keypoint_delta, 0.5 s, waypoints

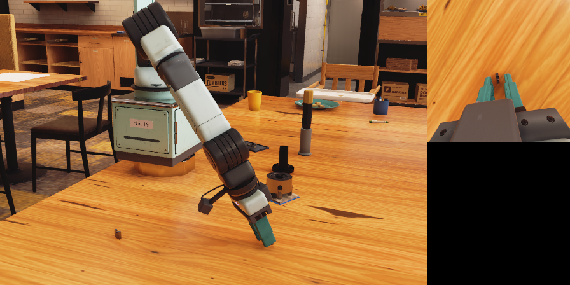R 116 475 956, 40 90 15, 36 0 -93, 23. Camera 498, 0 27 96, 100 -1 0

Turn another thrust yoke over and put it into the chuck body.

R500502500507501481492501520
